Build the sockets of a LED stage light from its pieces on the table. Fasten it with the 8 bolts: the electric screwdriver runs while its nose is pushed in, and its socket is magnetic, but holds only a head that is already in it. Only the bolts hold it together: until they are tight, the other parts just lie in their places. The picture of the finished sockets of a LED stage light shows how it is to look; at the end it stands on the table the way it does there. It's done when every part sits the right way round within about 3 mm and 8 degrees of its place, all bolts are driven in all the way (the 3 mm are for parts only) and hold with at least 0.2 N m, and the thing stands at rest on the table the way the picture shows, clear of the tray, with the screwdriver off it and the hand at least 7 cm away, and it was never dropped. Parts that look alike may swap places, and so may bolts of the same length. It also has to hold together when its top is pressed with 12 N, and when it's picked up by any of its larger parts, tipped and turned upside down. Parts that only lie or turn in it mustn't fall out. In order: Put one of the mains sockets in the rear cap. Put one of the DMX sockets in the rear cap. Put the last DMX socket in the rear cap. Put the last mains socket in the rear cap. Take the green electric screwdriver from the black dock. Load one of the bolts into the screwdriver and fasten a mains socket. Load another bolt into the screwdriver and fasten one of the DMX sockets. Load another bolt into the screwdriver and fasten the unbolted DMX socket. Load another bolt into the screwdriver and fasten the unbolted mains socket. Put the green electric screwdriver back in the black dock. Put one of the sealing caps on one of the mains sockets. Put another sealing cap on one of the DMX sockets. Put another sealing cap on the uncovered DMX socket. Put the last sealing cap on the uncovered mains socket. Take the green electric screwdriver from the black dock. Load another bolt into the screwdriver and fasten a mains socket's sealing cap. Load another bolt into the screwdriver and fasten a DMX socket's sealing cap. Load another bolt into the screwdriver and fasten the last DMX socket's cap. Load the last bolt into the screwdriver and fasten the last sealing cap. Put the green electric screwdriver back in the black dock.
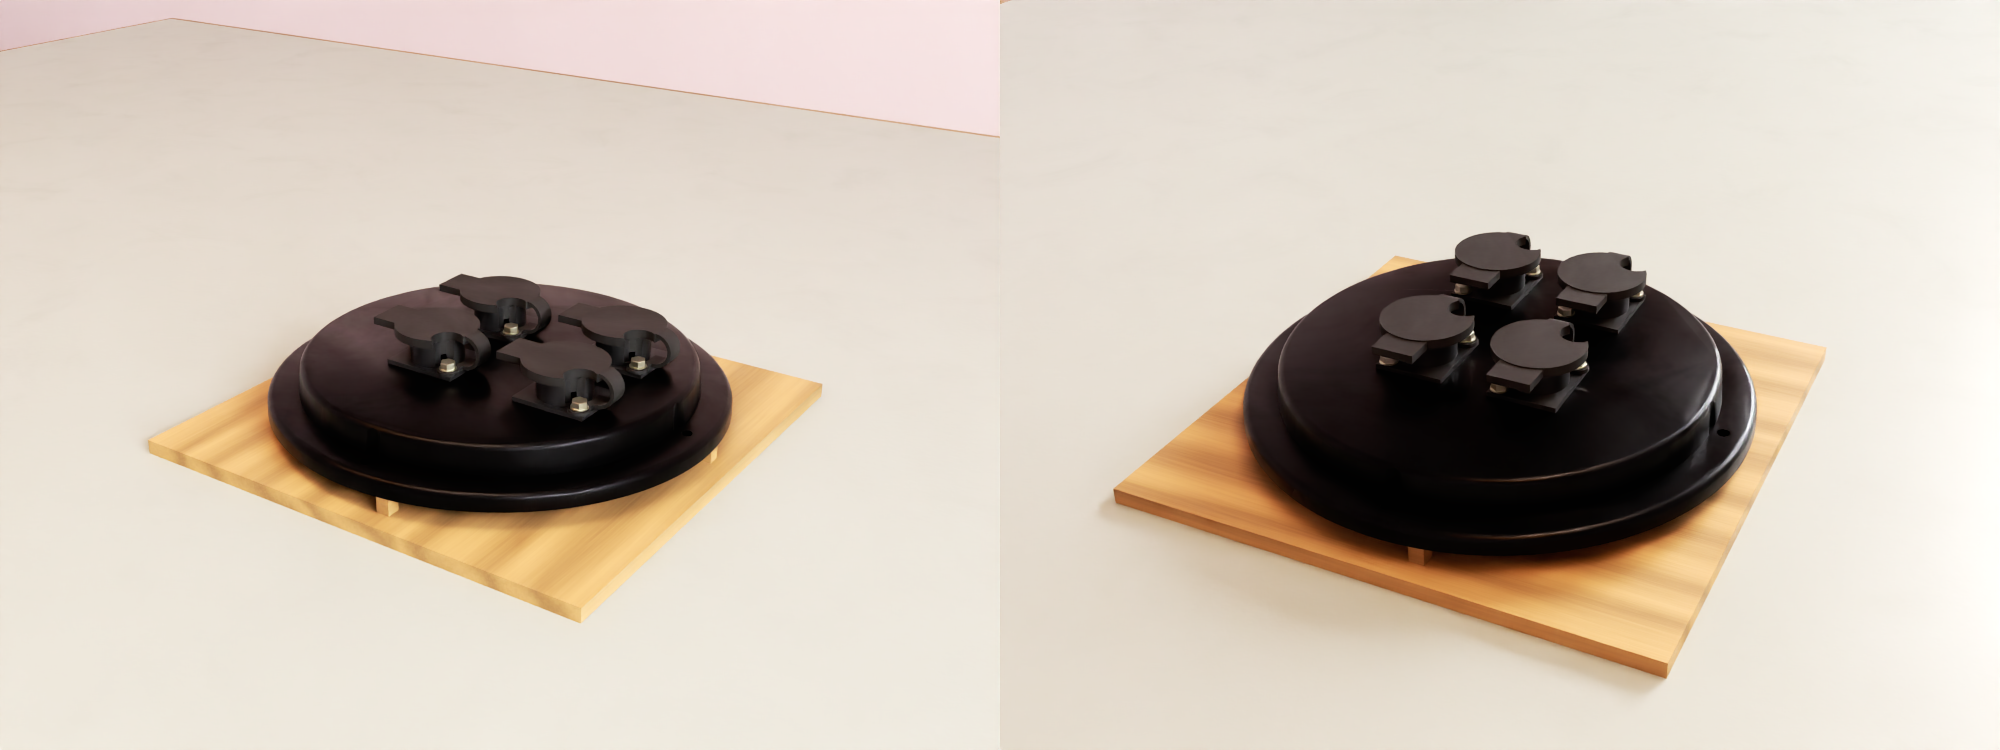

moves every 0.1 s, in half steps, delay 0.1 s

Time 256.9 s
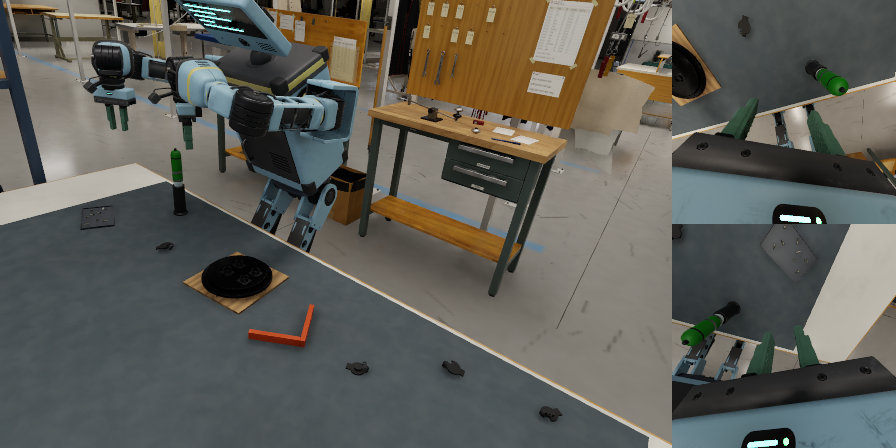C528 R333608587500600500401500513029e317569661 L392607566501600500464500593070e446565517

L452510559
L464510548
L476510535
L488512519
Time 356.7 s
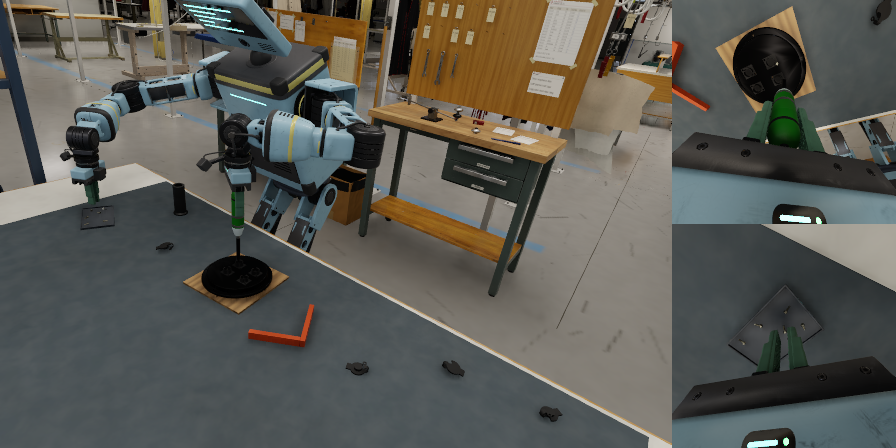C528 R313665566498600500508500600012e320593641 L446628497500600501463499593033e523576500

L500508500
hold
L501506501
hold
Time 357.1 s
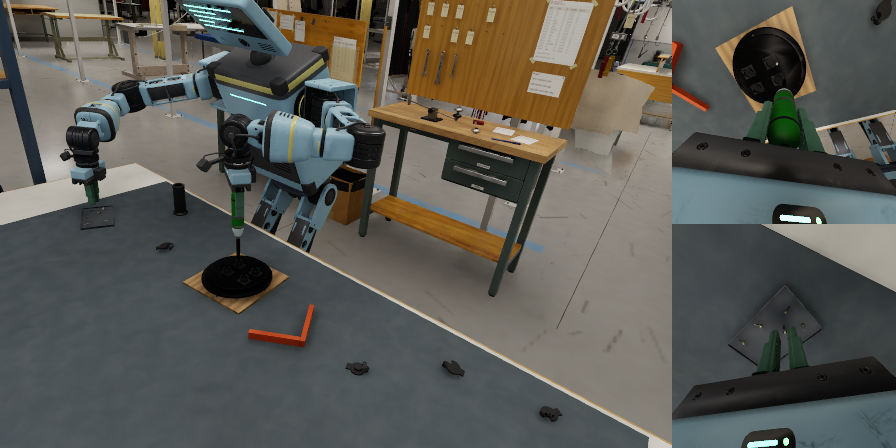C528 R313665566498600500508500600012e320593641 L446628497500600501463499593033e523576500

hold
hold
hold
hold
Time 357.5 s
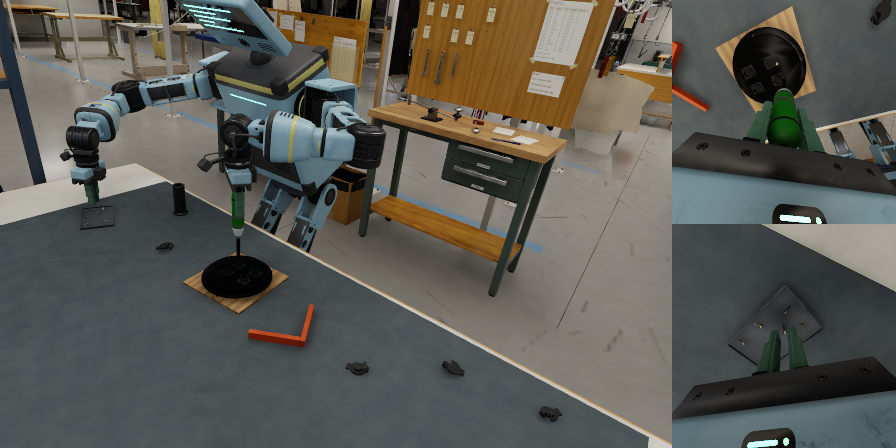C528 R313665566498600500508500600012e320593641 L446628497500600501463499593033e523576500

hold
hold
hold
hold
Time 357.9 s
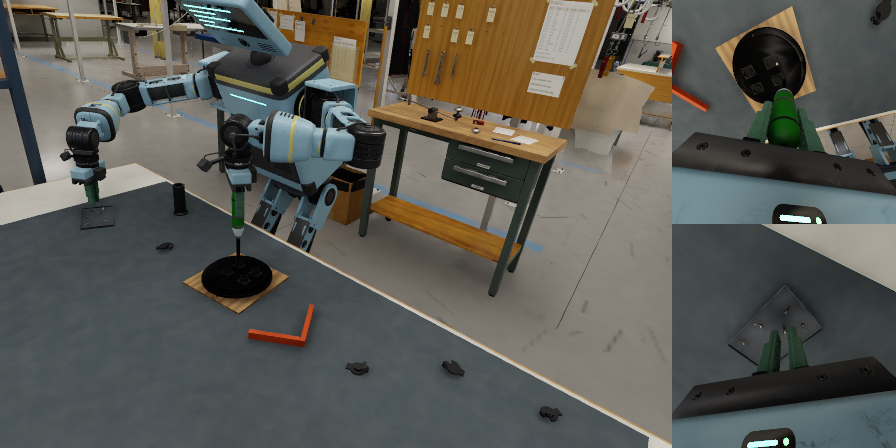C528 R313665566498600500508500600012e320593641 L446628497499600501463499593033e523576500

hold
hold
hold
hold
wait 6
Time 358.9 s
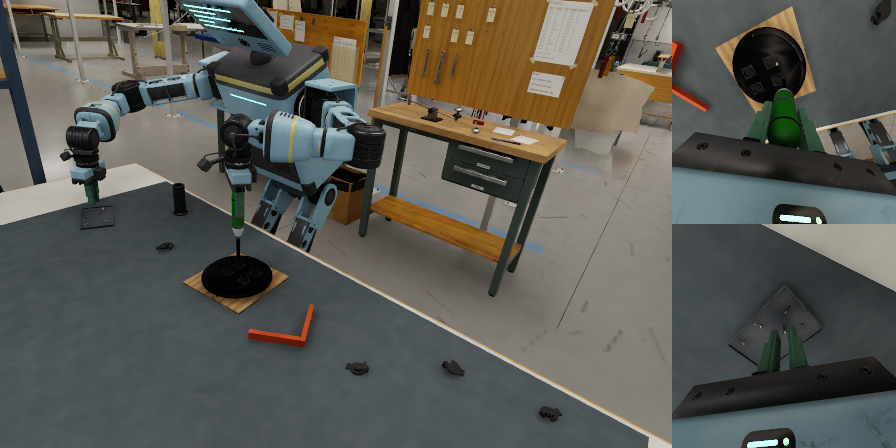C528 R313665566498600500508500600012e320593641 L446628497499600501463499593033e523576500

L500502500
L501500499
L501506499
L500510500
L500510500
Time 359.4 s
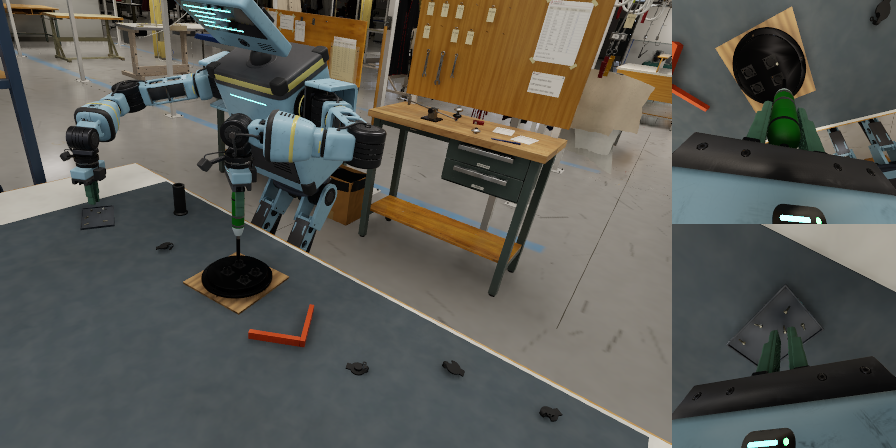C528 R313665566498600500508500600012e320593641 L446628497499600501463499593033e523576500

hold
hold
hold
hold
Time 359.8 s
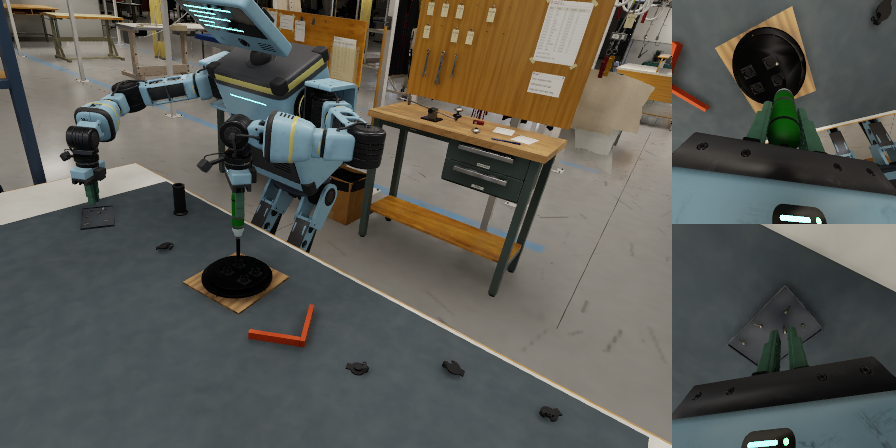C528 R313665566498600500508500600012e320593641 L446628497499600501463499593033e523576500

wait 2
L500504500500498500500
L501498499500494500500
L501496499501492499500
L499496499
L500494500500496500500
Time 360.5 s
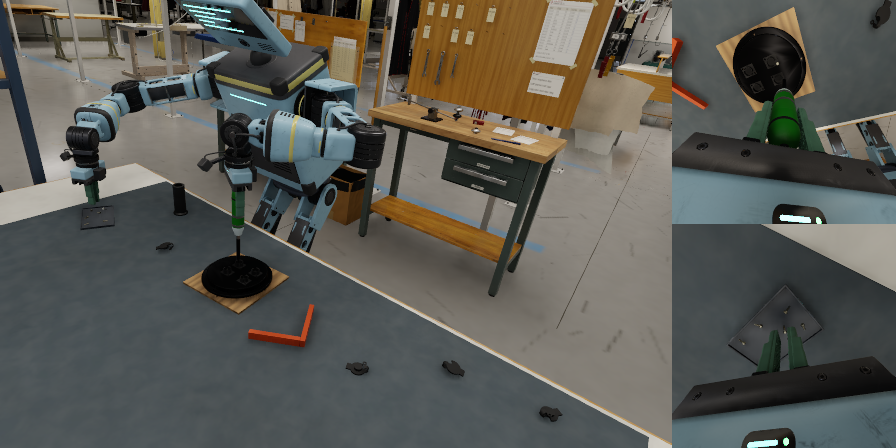C528 R313665566498600500508500600012e320593641 L446627497499600501460499591033e523576500

L500492500
L500490500499498499500
hold
L499498501500500500500
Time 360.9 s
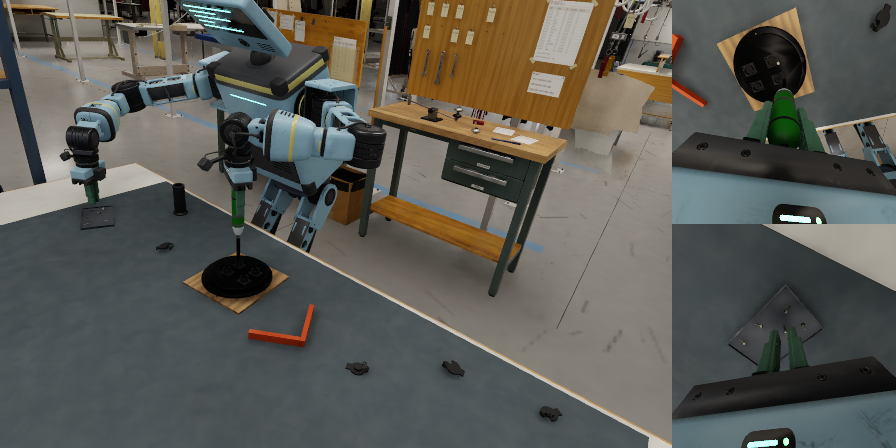C528 R313665565498600500508500600012e320593641 L446626497500600501458499591033e523576500

hold
hold
hold
L500498500
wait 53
R500504500 L500490500
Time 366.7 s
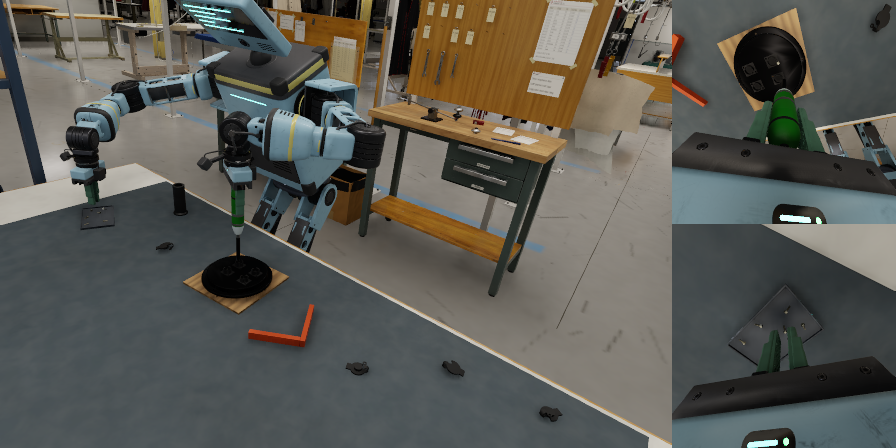C528 R313665565498600500508500600012e320593641 L446626497500600501458499591033e523576500

R499512499 L501480501
R499520499 L496470507
R500524500500502497500 L489462515
R500526500 L476454524
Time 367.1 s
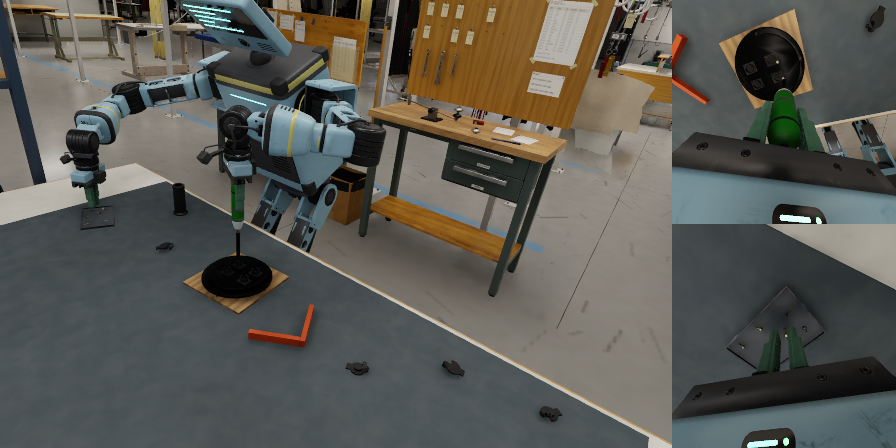C528 R313669565499600500508500600012e320595640 L445621499500600501458499591033e522574500

R499528499 L462452533500502500500e461474492
R500526500 L448460545
R500518500 L440468554500502500500
R501514501 L436476561500504500500
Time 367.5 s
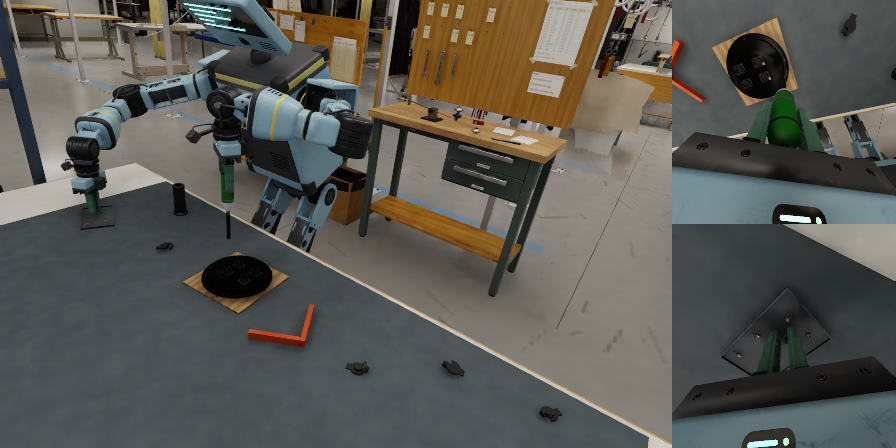C528 R313674565500600500509500600012e322597639 L434612508500600501459499591033e510569498

R500506500 L435474560500504500500e425478496
L435474560
L435474560501504501500
L439476555
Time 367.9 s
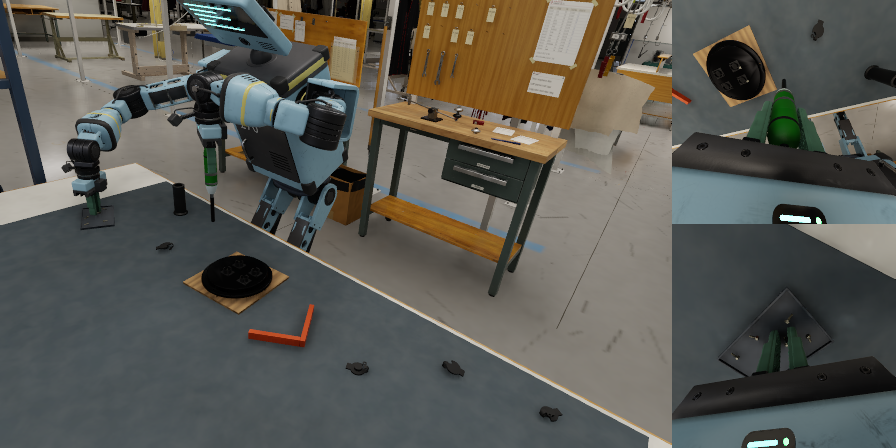C528 R313675565500600500509500600012e322598639 L420607521500600501462499592033e492565498

L447482549500502500500e435480511
L459490539500502500500
L469498528
L481504515
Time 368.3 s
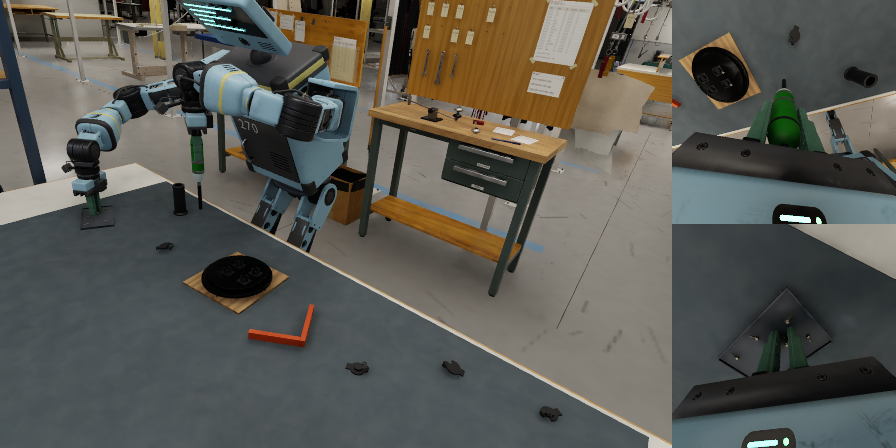C528 R313675565500600500509500600012e322598639 L410605530500600501463499593033e480562500

L490506505
L496504502
hold
hold
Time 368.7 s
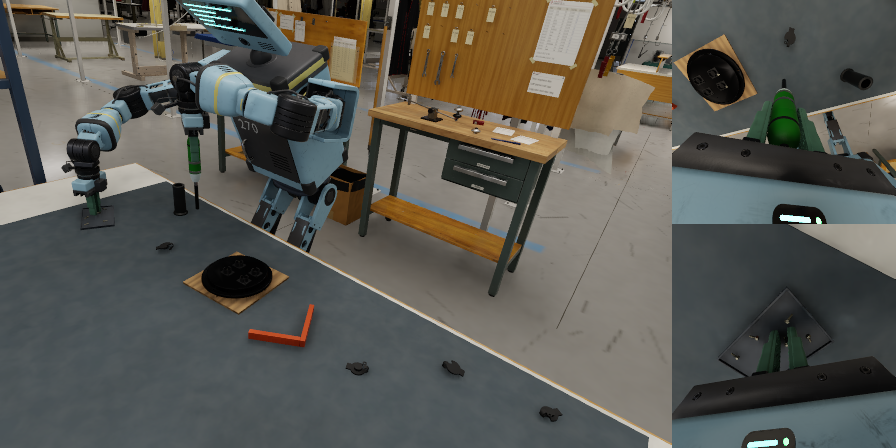C528 R313675565500600500509500600012e322598639 L409606531500600501463499593033e479563500

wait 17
R500502500500502500488
hold
R500502500500500500500
hold
